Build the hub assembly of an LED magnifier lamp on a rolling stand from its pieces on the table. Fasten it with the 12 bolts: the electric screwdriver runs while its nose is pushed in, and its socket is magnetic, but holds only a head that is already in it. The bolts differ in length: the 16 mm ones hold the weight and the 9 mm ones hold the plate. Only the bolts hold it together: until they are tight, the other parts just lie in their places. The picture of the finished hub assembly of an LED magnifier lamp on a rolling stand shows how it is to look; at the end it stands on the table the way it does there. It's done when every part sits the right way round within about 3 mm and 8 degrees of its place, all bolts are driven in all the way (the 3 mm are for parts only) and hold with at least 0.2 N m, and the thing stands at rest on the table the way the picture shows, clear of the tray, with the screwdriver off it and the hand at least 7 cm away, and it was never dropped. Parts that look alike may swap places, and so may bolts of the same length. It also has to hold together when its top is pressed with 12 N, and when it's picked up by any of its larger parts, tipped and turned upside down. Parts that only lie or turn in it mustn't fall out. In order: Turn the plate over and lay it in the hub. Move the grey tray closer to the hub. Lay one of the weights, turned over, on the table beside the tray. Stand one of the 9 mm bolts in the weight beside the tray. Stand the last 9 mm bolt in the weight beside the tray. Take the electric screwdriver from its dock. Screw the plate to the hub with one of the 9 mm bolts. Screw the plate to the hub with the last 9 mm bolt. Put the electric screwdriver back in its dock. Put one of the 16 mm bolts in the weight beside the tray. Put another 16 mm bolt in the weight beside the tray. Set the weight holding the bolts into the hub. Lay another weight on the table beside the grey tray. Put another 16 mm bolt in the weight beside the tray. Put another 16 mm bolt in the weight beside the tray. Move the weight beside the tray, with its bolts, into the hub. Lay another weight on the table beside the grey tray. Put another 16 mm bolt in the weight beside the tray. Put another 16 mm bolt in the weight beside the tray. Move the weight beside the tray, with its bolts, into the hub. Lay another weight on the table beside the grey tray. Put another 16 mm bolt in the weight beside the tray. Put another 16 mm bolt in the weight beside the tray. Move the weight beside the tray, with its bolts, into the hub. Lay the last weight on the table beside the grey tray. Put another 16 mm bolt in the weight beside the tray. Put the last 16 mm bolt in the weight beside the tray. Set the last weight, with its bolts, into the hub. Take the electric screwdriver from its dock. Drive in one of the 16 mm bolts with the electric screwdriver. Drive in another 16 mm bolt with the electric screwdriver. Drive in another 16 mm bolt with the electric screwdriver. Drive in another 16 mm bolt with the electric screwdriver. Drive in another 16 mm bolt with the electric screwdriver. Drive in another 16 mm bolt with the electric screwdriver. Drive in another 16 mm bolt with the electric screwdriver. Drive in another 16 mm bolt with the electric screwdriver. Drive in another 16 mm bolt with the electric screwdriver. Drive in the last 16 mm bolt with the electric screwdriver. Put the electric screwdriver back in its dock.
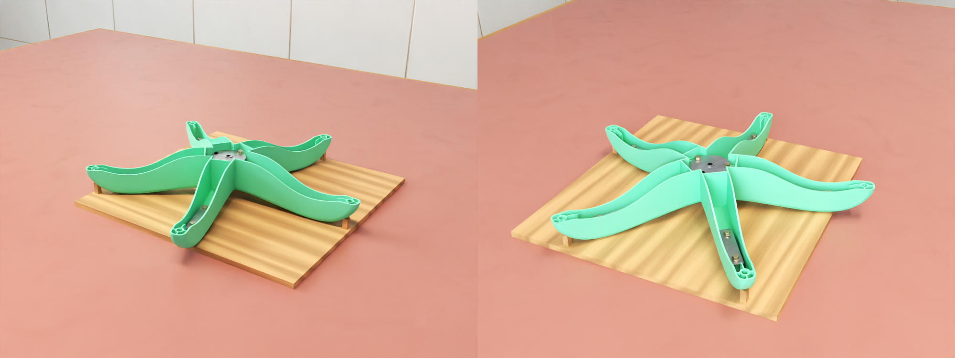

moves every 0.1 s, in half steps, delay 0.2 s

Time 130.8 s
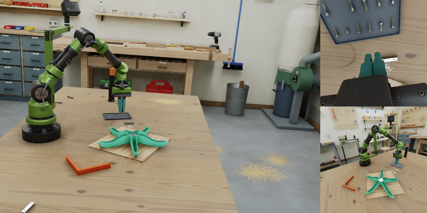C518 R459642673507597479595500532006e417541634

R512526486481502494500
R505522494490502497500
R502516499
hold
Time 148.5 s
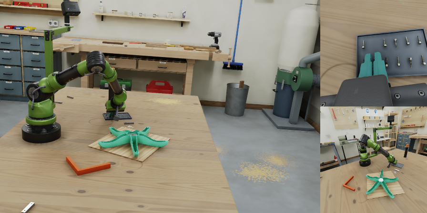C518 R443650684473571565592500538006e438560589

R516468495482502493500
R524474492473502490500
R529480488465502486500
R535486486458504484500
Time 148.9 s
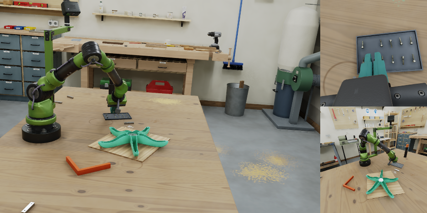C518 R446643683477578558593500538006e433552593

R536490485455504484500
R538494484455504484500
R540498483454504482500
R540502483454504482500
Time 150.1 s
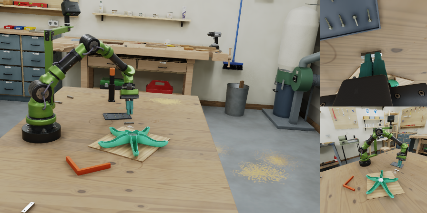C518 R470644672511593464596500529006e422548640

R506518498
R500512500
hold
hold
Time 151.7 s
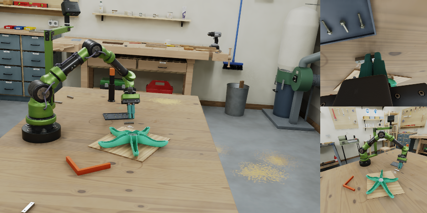C518 R472649671514589456596500529006e423555646

R502508486
R502510489
R502510493
R500508497
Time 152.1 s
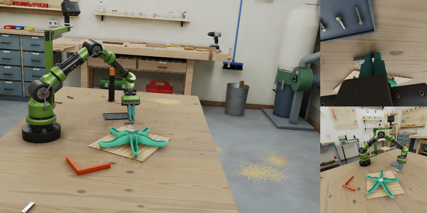C518 R473651668514589456596500529006e424554645

R500508497
R500510497
hold
hold
hold
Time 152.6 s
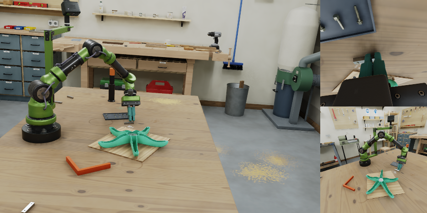C518 R473651668514589456596500529006e424555645

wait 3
R499504498
R499500498
hold
R500498500
hold
hold
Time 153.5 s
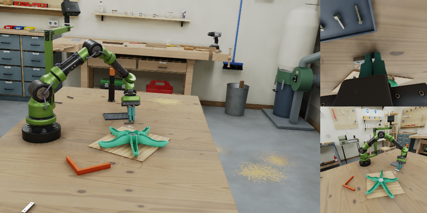C518 R473651668514589456596500529006e424554645

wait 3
R500502500
R503504500
R501504502
R500506500
R500508500
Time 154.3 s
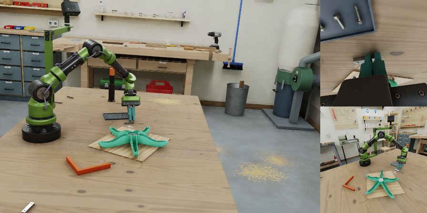C518 R473651668513589456596500529006e424555645

hold
R500510500
hold
hold
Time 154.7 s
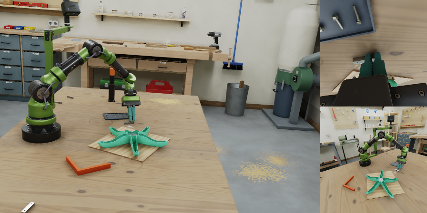C518 R473652668514589456596500529006e424555645

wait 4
R500502500500500500514
R500502500500500500506
hold
hold
R499500498
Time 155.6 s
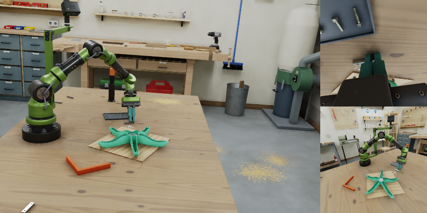C518 R473652668514589456596500529012e424555645

hold
hold
hold
hold
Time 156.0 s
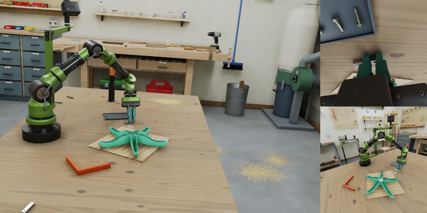C518 R473652668514589456596500529012e424555645

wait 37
R500498500
R500492500
R500480503
R496470505501502502500
R494460515504504502540
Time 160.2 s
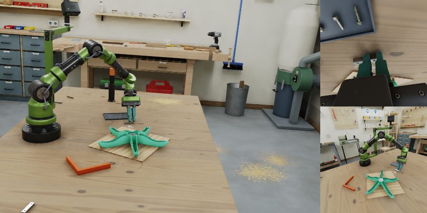C518 R473651668514589456596500529012e424555645

R486450528508506501540
R477446542512508503540
R471446554515512504540
R466446565518514504540
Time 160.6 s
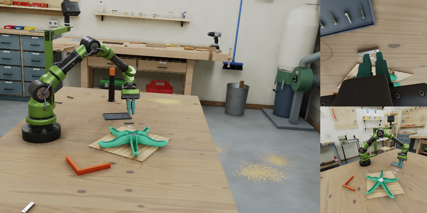C518 R470640674510592461597500525012e420550643

R464448572521514504534
R464448572521516504500
R462450573520516503500
R464452575521516502500
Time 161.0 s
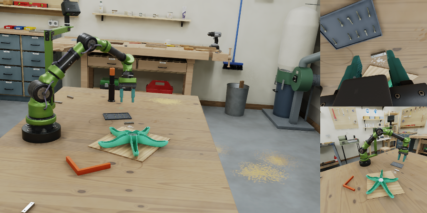C518 R463629687505596473599500515056e418547644

R464454575521516502500
R462456573521516502500
R462456573523516500500
R464456575523514500500
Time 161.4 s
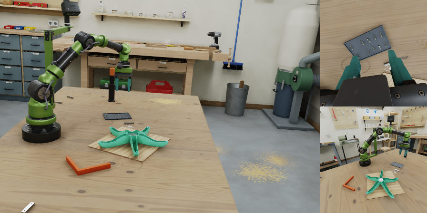C518 R455619704501599488600500503056e414546646

R466458575522516499500
R466462575522516499500
R465462576523516498500
R464462575522516496500
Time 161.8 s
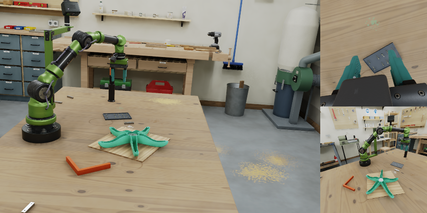C518 R447609720501600505600500490056e411546648

R464462575522514496500
R466464575522516496500
R466466578522516496500e485512524
R468472574521516494500e493516520
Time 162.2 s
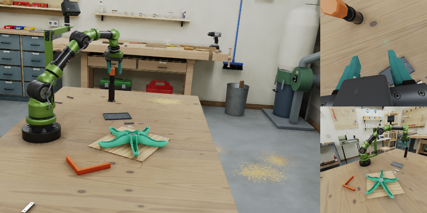C518 R438599739506597523597500477056e406547654

R470476567520514493500e496516521
R475480554516510495500
R483486538512508496500e495512514
R491494522
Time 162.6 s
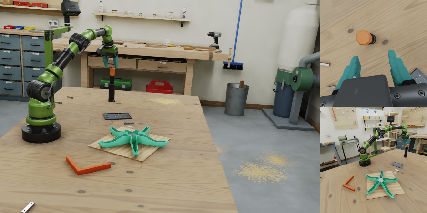C518 R432594753512593534595500468056e404550658

R499498508
R500500503502500499500
R500500500
hold
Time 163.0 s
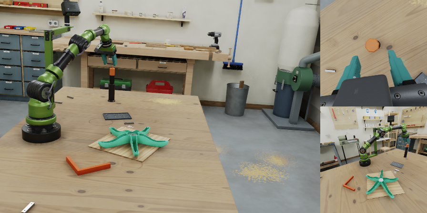C518 R430593757514592537594500465056e404552660

hold
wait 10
R500502500500502500500
R501508504503508500500
R502516509504514499500
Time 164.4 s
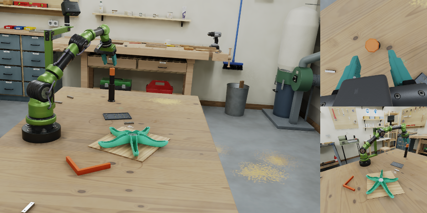C518 R430593757515591538594499465056e404552660

R502528516506526498500e503510508
R502540519505532496500e507518512
R504548515502526499500e509526516
R501552512498516501500
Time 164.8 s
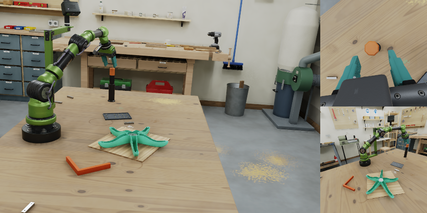C518 R430598759521590538587500451056e404554662

R503554508497508502500
R504550505495502504500
R504542505e512528513
R504532509498500501500
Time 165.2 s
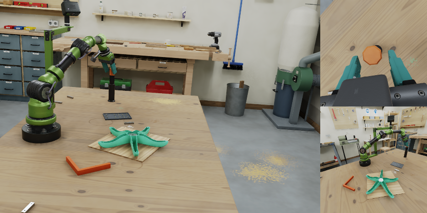C518 R431608761525590535581500442056e405558664

R506528508
R506526508
R505518506
R504510505
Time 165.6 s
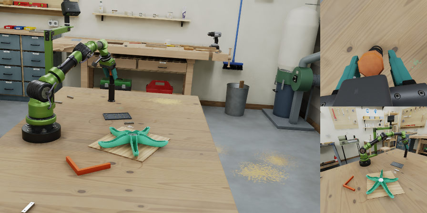C518 R432616763524591533581500442056e407563667

R501504502
hold
hold
hold
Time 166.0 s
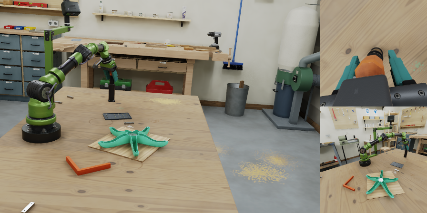C518 R433619764524591533581500442056e407565668

hold
hold
R498500501500500500492
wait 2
R502500499500500500492
hold
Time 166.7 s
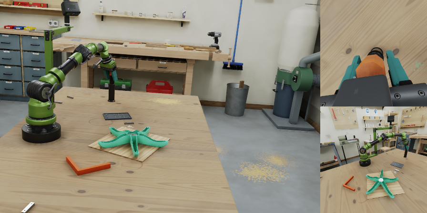C518 R432619764524591533581500442048e407565668

R500500500500500500492
hold
R500500500500500500492
hold
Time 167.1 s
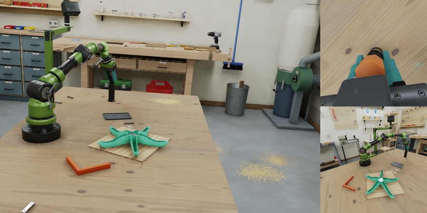C518 R433619764524591533581500442036e407565668

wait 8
R500496500
R498490501
R498478501
R500468500
R499466498
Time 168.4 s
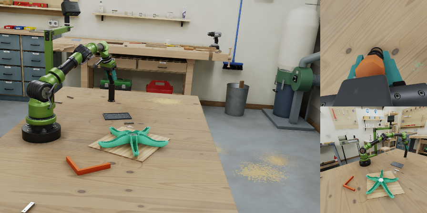C518 R432618764524591533581500442036e407565668

R496466495
R495468494
R494472492
R492472489
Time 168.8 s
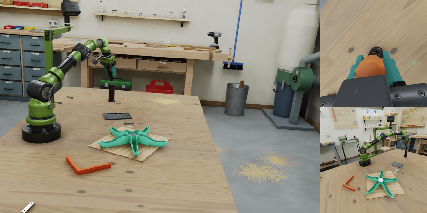C518 R432611763524591533581500442036e405563668

R493472488e505484486
R488472484
R484476482
R482478479
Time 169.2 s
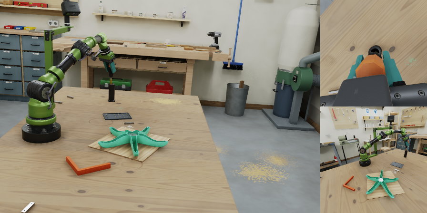C518 R431605761525591534581500442036e405560665

R480482477
R479484478
R480486477
R482486479
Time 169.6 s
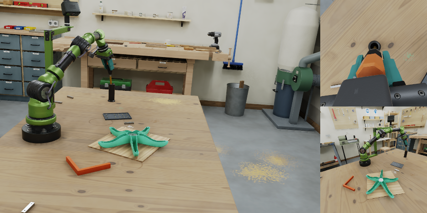C518 R428600758525591534581499442036e405554661

R483482480
R488480487
R492476489
R490472490
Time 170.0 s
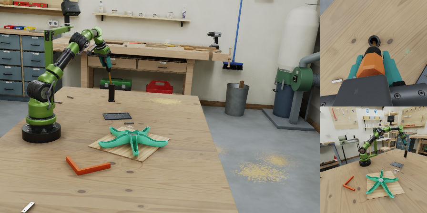C518 R425596754525591534581500442036e405549657

R490474490
R495482494
R499486498
hold
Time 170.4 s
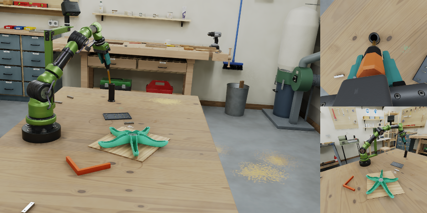C518 R424591752524591533581500442036e403548656

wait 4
R500498500500500500490
hold
hold
hold
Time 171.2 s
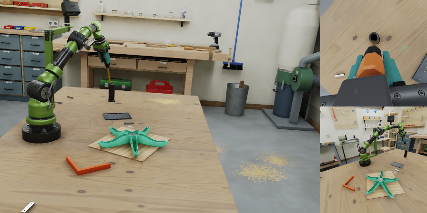C518 R424590752524591533581500442036e403548656

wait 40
R502498499
R504498492
R510496483
R521494464498500501500
R530494447497500502500
R538496434495500504500
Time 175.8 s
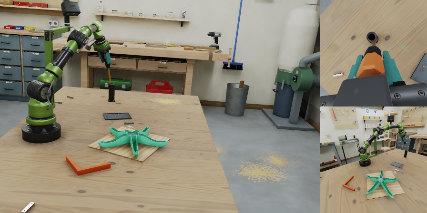C518 R426589748523592532581500442036e404545652

R542498423494500505500
R546502421494500505500
R546504421494500505500e516478441
R546508421492500503500
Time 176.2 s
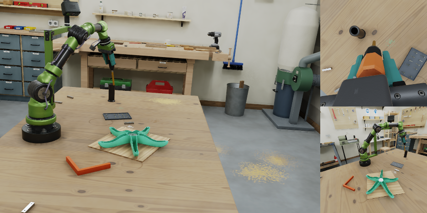C518 R434589734521593529581500442036e407539642

R544512419492500503500
R546514421495500504500
R545514424495500504500
R544514425494500505500
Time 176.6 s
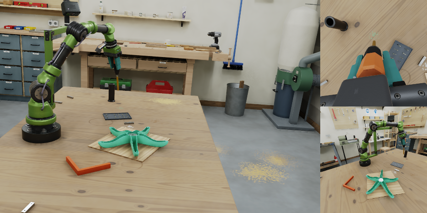C518 R444592716518595525581500442036e409535630

R543516428494502505500
R542518429494502502500
R540520430494500502500e506498465
R542520429495500504500
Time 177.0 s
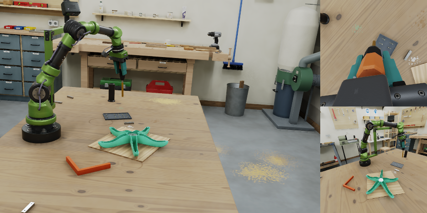C518 R454595700515597521581500441036e409532620

R542522429495500504500
R541526432495500504500
R541528432495500504500
R540532433495500504500
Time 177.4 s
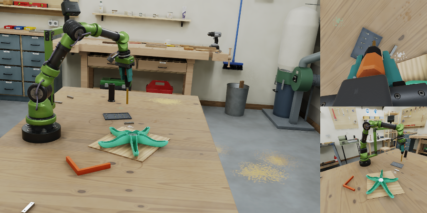C518 R463601684512598517581500442036e411532613

R536534438494500502500
R528534451496500501500
R521530464497500502500
R512522479
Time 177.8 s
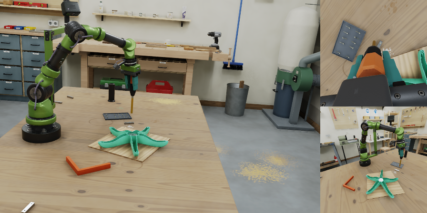C518 R472608670510599513581500442036e413533608

R504514492
hold
hold
hold
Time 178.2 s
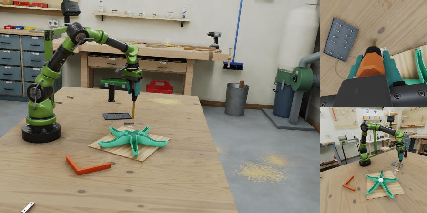C518 R474613666509599512581500442036e415534606

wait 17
R500502500
R499506498
R496510495
R496512495
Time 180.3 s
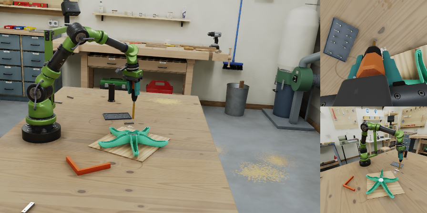C518 R474613666509599512581500442036e416534606

R498510497
R500508497
R500508500
R500508500
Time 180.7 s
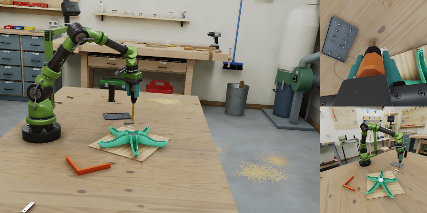C518 R473616665509599512581500442036e416535606

R500506500
R498506501
R498508501
R500508500
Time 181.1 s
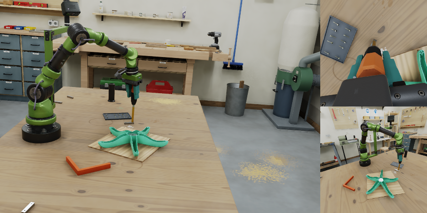C518 R473617665509599512581500442036e416535606

R500508500
hold
R499504498
R499500498
